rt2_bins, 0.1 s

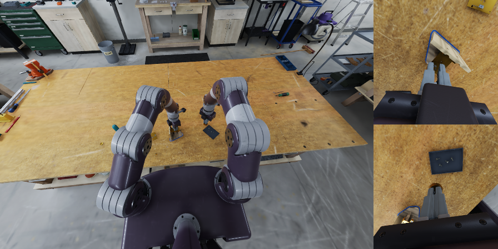R 492 -194 156, 2 -3 -100, -75 -67 0, 3. L 484 29 117, 0 1 -100, 89 45 0, 11. Base. Camera 13 -8 888, 54 -5 -84, -10 -99 0

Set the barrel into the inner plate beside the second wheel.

0 128 128 128 128 128 128 255 127 128 130 128 128 128 225 128 128 128
